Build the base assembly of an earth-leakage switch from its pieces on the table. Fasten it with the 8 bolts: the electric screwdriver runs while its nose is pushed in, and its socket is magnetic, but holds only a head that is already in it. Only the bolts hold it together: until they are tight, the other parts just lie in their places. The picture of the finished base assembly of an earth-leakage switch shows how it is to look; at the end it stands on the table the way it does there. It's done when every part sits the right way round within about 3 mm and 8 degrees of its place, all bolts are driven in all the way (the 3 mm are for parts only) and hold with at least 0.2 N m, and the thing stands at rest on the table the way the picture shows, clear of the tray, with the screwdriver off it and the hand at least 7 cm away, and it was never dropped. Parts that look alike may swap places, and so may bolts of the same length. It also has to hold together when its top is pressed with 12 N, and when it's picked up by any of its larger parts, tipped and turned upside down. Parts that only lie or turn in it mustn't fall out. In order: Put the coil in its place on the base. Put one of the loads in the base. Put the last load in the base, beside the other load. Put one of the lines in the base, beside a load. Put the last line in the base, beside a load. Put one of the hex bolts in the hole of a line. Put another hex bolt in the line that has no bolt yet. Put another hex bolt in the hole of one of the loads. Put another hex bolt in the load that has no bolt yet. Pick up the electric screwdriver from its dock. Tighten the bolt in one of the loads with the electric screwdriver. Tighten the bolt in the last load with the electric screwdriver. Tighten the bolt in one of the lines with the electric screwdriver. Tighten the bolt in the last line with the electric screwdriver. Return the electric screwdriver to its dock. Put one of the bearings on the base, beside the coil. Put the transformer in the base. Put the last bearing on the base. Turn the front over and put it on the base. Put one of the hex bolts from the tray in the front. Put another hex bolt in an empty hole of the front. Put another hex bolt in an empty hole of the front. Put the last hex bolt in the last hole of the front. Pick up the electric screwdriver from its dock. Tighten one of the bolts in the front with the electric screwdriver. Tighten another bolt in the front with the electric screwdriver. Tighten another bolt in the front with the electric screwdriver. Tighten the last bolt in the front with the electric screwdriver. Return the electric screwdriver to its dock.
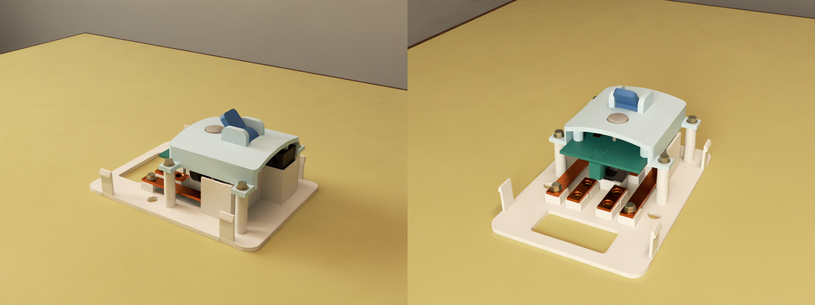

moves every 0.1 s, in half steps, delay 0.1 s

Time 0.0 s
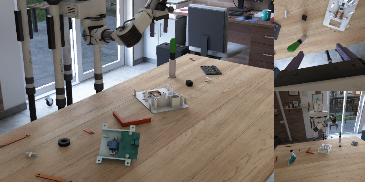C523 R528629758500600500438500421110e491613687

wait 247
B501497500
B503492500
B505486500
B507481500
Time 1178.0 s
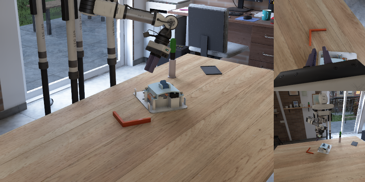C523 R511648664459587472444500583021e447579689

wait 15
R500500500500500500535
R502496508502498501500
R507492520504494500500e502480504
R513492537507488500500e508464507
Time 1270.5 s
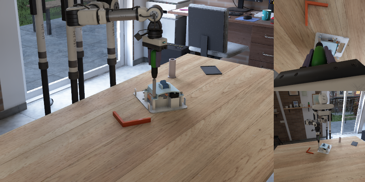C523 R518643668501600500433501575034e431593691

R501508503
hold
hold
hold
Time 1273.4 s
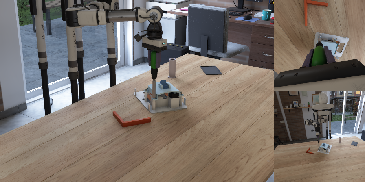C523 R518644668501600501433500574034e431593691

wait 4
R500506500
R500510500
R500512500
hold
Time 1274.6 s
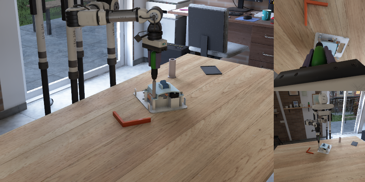C523 R518645668501600501433500574034e431594691

hold
R500508500
hold
hold
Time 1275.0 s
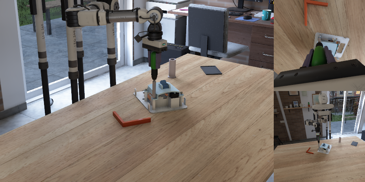C523 R518645669501600500433500574034e431594691

R501508498
R501510498
hold
hold
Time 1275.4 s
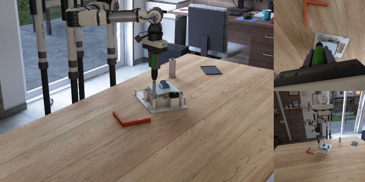C523 R518645668500600501433500574034e431594691

R500508500
hold
R498508499
hold
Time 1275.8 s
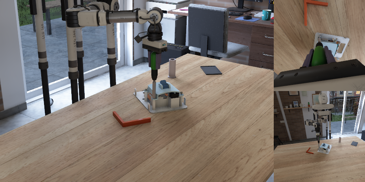C523 R518646668501600501433500574034e431594691

R500508500
hold
R501508498
R501508498
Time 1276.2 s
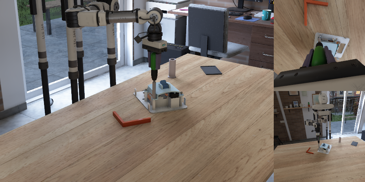C523 R518646669501600500433500574034e431594691

R498510499
hold
hold
R501510498
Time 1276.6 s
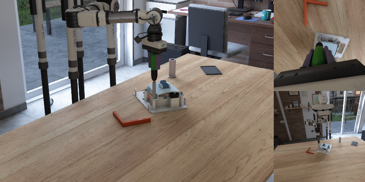C523 R518646669501600500433500574034e431594691

hold
hold
R500510500
hold
hold
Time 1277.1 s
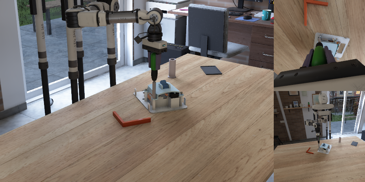C523 R518646669501600500433500574034e431594691

hold
hold
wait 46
R500506500
R500498500
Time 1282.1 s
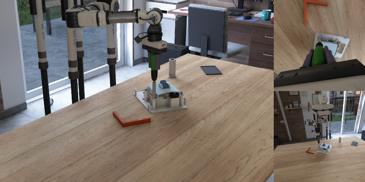C523 R518646669501600500433500574034e431594691

R501490498
R501482498
R500470500
R498458499e499474502
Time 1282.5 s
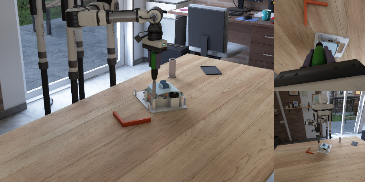C523 R518644668501600501433500574034e431594691

R500452500
R506442501
R517442507
R534456513
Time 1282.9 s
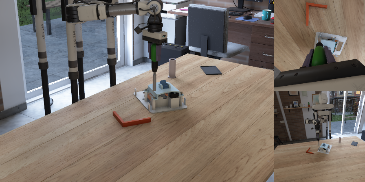C523 R519634668501600500433501574034e432588691

R556474516e550478489
R578490521
R586496524
R583500524
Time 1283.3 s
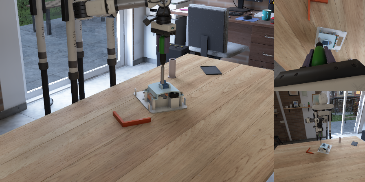C523 R533628673501600500433500574034e447584688

R569504521e561496494
R551512515
R533520510
R519528506
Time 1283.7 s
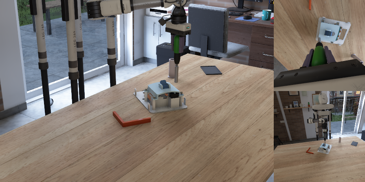C523 R545629676501600500433500574034e456584687

R512528503
R504522500
R500516500
hold
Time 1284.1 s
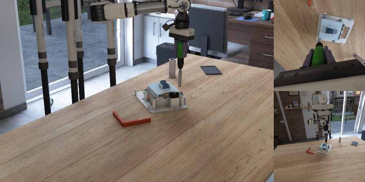C523 R548636677501600500433500574034e458587687

hold
hold
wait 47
R502500504
R504502505
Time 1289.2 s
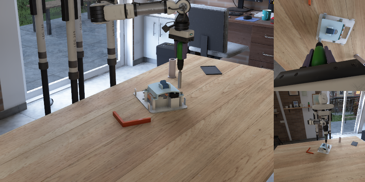C523 R548636677501600500433500575034e458588687

R506502506
R508502507
R508502507
R508502507e504494500
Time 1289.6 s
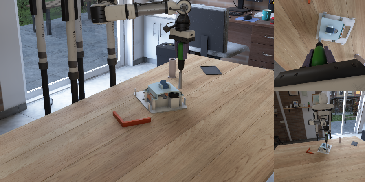C523 R549637678501600500433500574034e459588687

R506502506
R505502507
R504506505
R502508501
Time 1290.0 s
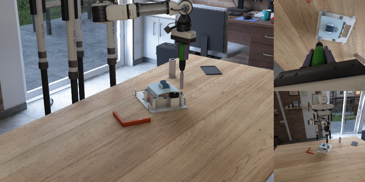C523 R551638680501600500433500575034e461588687

R500508500
R500508500
R500508500
R500508500
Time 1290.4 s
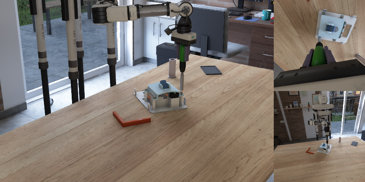C523 R551640680501600500433500574034e461589687

R500508500
R500506500
R500504500
R500506500
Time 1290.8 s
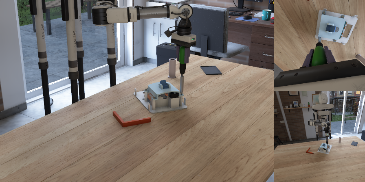C523 R551642680501600500433500574034e461590686

R500508500
R500510500
R500510500
R500510500
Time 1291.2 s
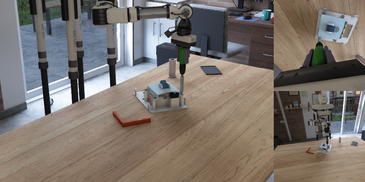C523 R551643680501600500433500575034e461591686

hold
hold
hold
hold
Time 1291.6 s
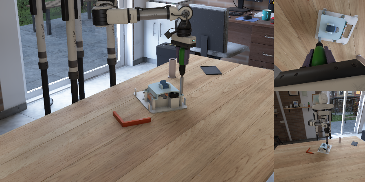C523 R551644680500600501433500574034e461591686

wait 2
R500506500
R501508498
R501510498
hold
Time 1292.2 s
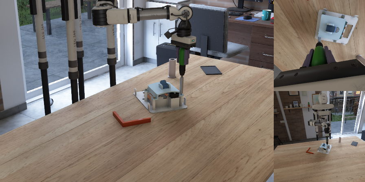C523 R551644680501600501433500574034e461591686

R500508500
hold
hold
R501508498
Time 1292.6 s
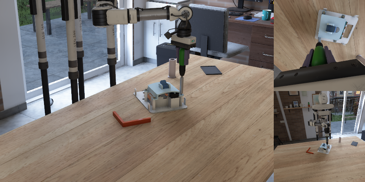C523 R551644680501600500433500574034e461591686

R501510498
hold
hold
hold
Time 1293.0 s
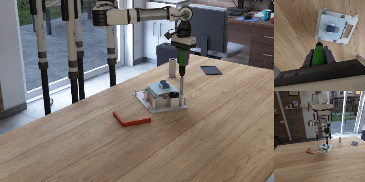C523 R551645680501600501433500574034e461592686

R500508500
hold
R501508498
R501508498
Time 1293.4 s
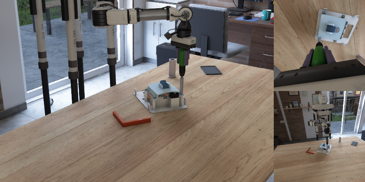C523 R551645680501600500433500574034e461592686

hold
R500510500
hold
hold
